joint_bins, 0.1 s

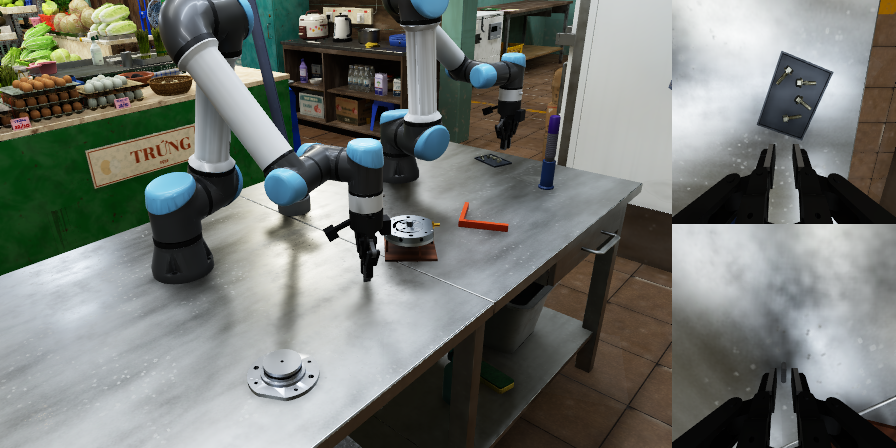R joints 17 12 127 140 90 -41, 445 -161 40, -1 0 -100, -85 52 0, 16. L joints -75 -4 135 132 90 -75, 287 739 86, 0 0 -100, 0 100 0, 19. Camera 1184 -959 673, -65 62 -43, 70 71 -4

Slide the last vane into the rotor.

128 129 128 130 128 128 49 128 128 128 128 128 128 57
